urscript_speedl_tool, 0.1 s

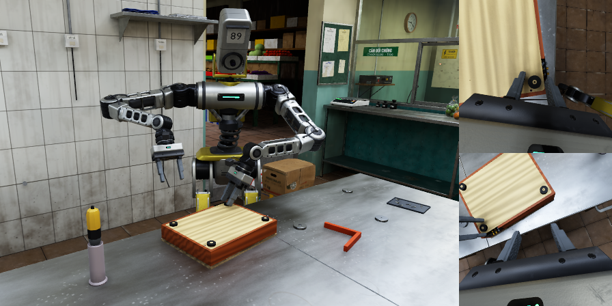R -199 414 1246, 23 86 -45, -89 0 -45, 61. L 2 513 1281, -45 87 -22, -45 0 89, 41. Base. Camera 587, 0 25 97, 100 -2 0

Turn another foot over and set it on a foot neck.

speedl(in_tool([0.000, 0.000, 0.000, 0.00, 0.00, 0.00]), a=5) # right
rq_move(113) # right
speedl(in_tool([0.002, -0.016, -0.068, 0.00, 0.00, 0.00]), a=5) # left
rq_move(161) # left
set_base([0.000, 0.000, 0.00])
